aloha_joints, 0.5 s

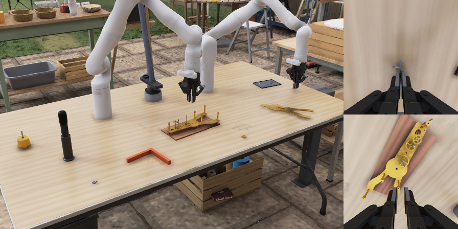R joints 28 33 -17 92 4 58 79, 403 -11 160, -10 5 -99, -83 -56 5, 12. L joints -81 57 -43 84 43 57 113, 349 783 41, 0 -1 -100, -100 -5 0, 2. Camera 1775 -952 876, -77 47 -44, 52 85 -1
[-1.409, 0.991, -0.755, 1.474, 0.752, 0.990, 1.979, 0.02, 0.490, 0.579, -0.298, 1.607, 0.069, 1.015, 1.381, 0.14]

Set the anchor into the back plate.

[-1.432, 0.912, -0.830, 1.642, 0.605, 1.002, 1.901, 0.00, 0.466, 0.633, -0.304, 1.448, -0.257, 1.101, 1.031, 0.14]
